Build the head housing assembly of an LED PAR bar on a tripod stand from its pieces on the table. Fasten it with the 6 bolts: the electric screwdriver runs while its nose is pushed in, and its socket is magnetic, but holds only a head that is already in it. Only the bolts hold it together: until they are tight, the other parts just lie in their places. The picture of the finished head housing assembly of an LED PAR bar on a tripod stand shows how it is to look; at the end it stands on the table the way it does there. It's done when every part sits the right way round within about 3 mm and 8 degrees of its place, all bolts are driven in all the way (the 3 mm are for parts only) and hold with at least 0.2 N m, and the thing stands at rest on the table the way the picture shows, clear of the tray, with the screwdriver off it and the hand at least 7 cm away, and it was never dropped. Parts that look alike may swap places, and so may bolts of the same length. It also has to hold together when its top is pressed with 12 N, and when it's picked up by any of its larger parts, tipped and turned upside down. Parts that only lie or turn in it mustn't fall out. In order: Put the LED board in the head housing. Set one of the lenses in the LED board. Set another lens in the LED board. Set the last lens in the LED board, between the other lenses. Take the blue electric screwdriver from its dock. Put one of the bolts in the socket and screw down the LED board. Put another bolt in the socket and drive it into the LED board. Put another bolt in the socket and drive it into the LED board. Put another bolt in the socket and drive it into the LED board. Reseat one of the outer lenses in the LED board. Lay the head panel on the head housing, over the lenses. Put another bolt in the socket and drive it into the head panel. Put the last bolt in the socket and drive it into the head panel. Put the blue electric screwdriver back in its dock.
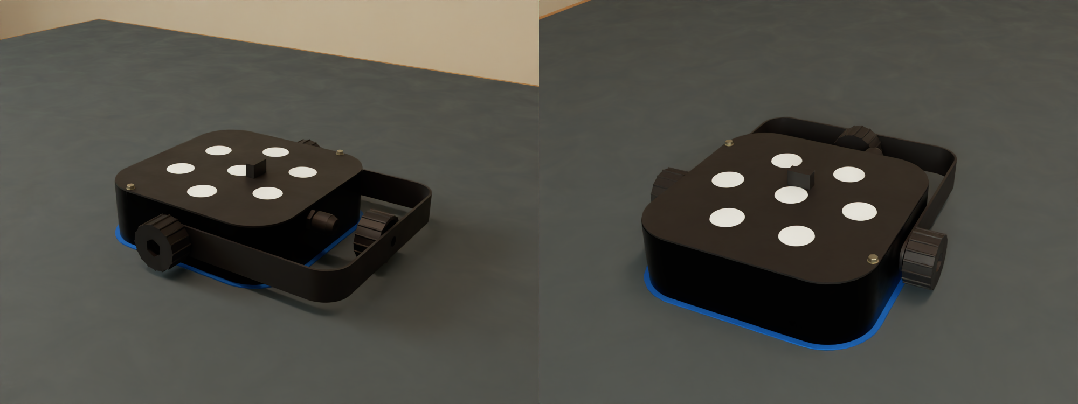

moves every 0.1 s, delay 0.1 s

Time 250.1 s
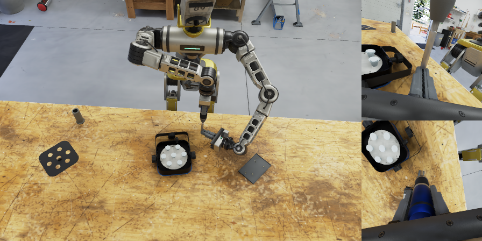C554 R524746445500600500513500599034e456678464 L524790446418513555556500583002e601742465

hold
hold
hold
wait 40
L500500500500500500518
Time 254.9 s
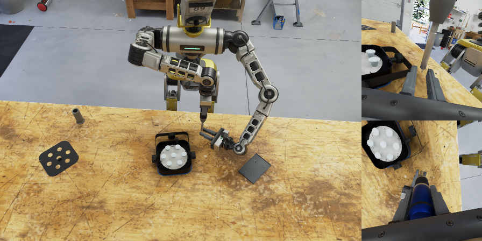C554 R524747445500600500507500600034e456679463 L524790446418513555556500583020e601742465

R496488498 L516507490494501494500
R489487494 L522507486491502490492
R477490489 L528506483489503488500
R467493485 L532503482488503487500
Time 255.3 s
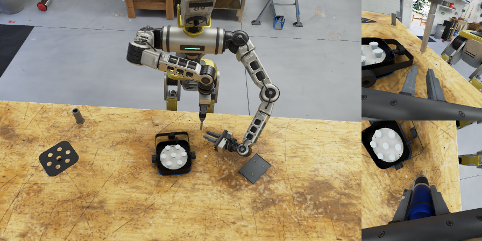C554 R522743444500600500507500600034e454678464 L530793442421525555557502582015e602739464

R460496482 L534501482488502487500
R458499481 L534499482488502487500
R458501481 L534499482488503487500
R457503481e471504507 L534497482488503487500e508478498
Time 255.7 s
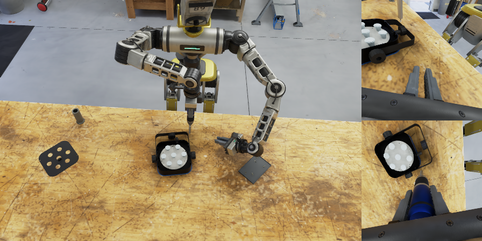C554 R504742435500600500507500600034e437679466 L546793433431552551562505579012e608729464

R457505481 L535497483489503487500
R459506481 L536496483489503487500
R461510482 L536497483488503487500
R464514484 L535497483488503487500
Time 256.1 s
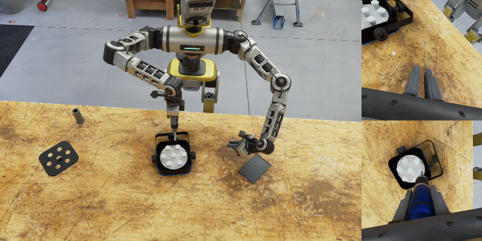C554 R486744427500600500507500600034e426683468 L562792425446572543566505575012e612720465

R471517487 L534499484488503487500
R480519491 L535500484488503487500
R490519495 L535502483488502487500
R497518498 L534505484488502487500e505488503
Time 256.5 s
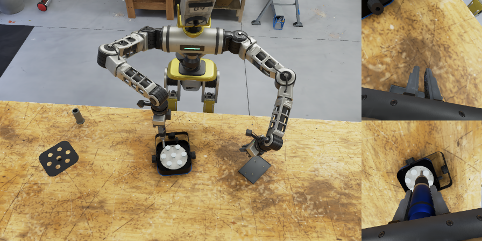C554 R475751422500600500507500600034e422687469 L575792419461586532570505571012e614716466

R500515500 L533510485488503487500
R501512501 L531515486488503487500
R501507501 L525520490488503487500
R500502500 L517522493488503487500
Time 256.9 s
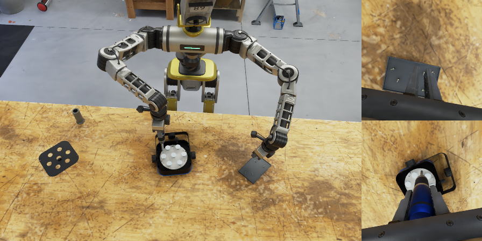C554 R474759422500600500507500600034e421690468 L589796413480596517573504568012e616713468

R500499500 L509521495489502487500
L504517497490502488500
L501513499492502492500
L500511500496501496500
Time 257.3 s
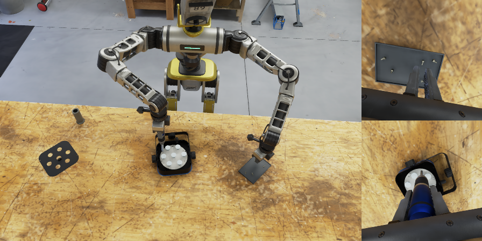C554 R474760422500600500507500600034e421691468 L594805410500600500577500564012e617713468

L500507501
L500503500
hold
hold
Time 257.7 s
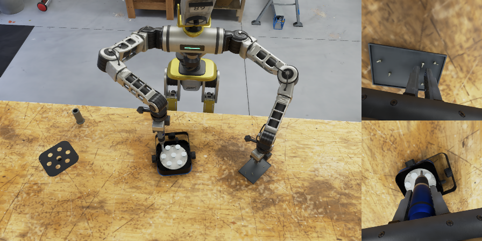C554 R474760422500600500507500600034e421691468 L595808410502600498577500564012e616714468

hold
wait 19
R500499500
R500501500 L499502500
R500503499 L499504500
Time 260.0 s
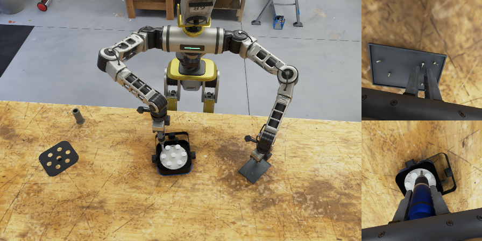C554 R474760422500600500507500600034e421691468 L595808410502600498577500564012e616714468

R500504500 L499506500
R500503500 L500505500
hold
hold
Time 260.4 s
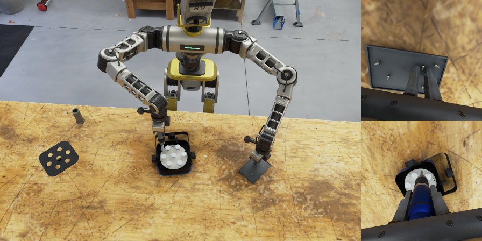C554 R474761421500600500507500600034e421691468 L594810410502600498577500564012e616715467

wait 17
R500501501
R500500501
hold
R500501500
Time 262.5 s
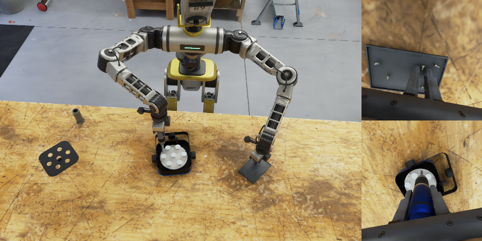C554 R474761421500600500507500600034e421691468 L594810410502600498577500564012e616715467

R500502500
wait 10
R501501501
R501500501
R501499501
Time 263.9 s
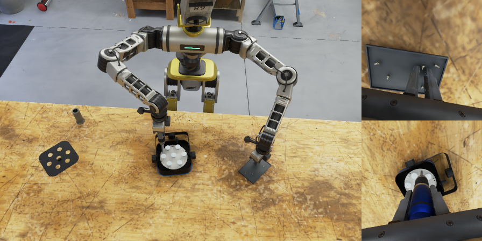C554 R475761422499600500507500600034e422691468 L594810410502600498577500564012e616715467

R500501501
R500501500500500499500
hold
hold
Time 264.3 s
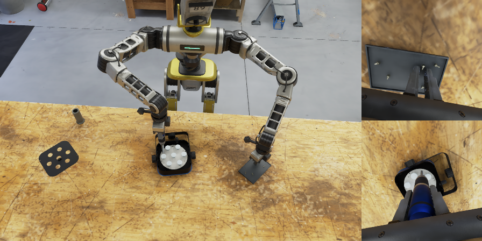C554 R475762422500600500507500600034e421692468 L594810410502600498577500564012e616715467

hold
hold
hold
hold
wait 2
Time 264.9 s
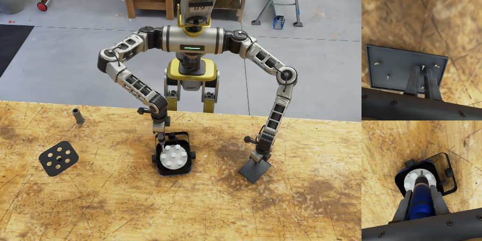C554 R475762422500600500507500600034e421692468 L594810410502600498577500564012e616715467

hold
hold
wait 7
R500500500 L500500500499500500496
R500501500
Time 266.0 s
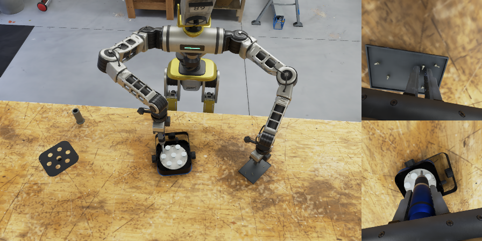C554 R475762422500600500507500600034e421692468 L594810410502600498577500564012e616715467

R500503500 L501500500500500500500
R500504500
R500506500
R500507500 L499500501
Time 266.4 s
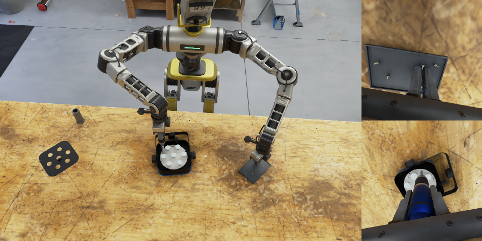C554 R475763422500600500507500600034e421692467 L594810410502600497577500564005e616715468

R500507500 L498501502
hold
L499501501
R500505501500500499500 L499502501
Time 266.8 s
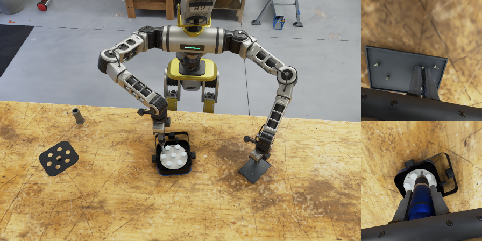C554 R475763422500600500507500600034e421692467 L594810411502600497577500564005e616715468

hold
hold
R501505500 L500502500500500500495
hold
